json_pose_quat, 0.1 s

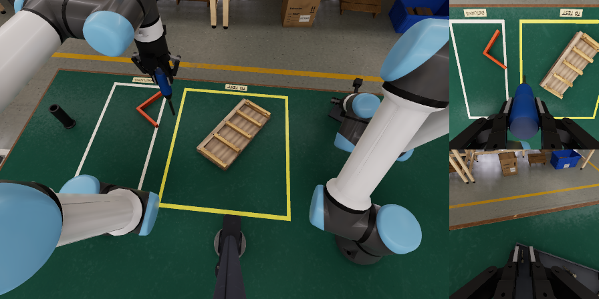R 605 -423 35, 65 -14 -75, -21 -98 0, 14. L 409 248 310, 1 0 -100, 0 -100 0, 35. Camera -96 7 845, 47 5 -88, 11 -99 0
{"right": {"position": [0.605, -0.423, 0.035], "rotation": [0.037, 0.930, -0.097, 0.354], "gripper": 0.014}, "left": {"position": [0.409, 0.248, 0.310], "rotation": [0.001, -1.000, -0.001, -0.003], "gripper": 0.035}}

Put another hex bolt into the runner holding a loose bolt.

{"right": {"position": [0.605, -0.423, 0.034]}, "left": {"position": [0.409, 0.247, 0.311], "rotation": [0.002, -1.000, -0.001, 0.000], "gripper": 0.020}}
